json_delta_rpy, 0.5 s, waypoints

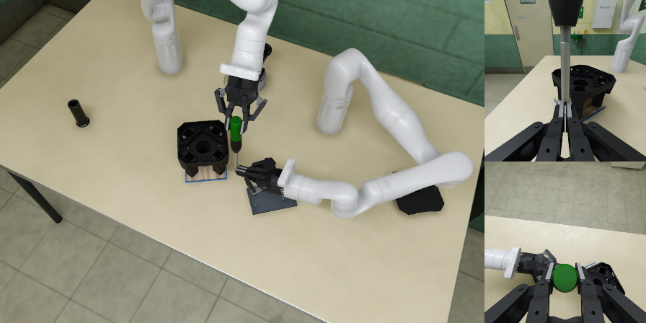R 444 147 1125, 52 7 -85, 14 -99 0, 31. L 448 171 902, 0 -97 -22, -100 0 0, 2. Camera 1017 433 1987, -47 -22 -85, -43 90 1

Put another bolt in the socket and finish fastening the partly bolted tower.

{"right": {"position": {"x": -0.4, "y": 0.0, "z": 0.6}, "rotation": {"roll": 0.1, "pitch": 0.1, "yaw": 0.0}, "grip": 0.00}, "left": {"position": {"x": 0.0, "y": 0.2, "z": 0.2}, "rotation": {"roll": -0.1, "pitch": 0.0, "yaw": 0.1}, "grip": 0.20}}
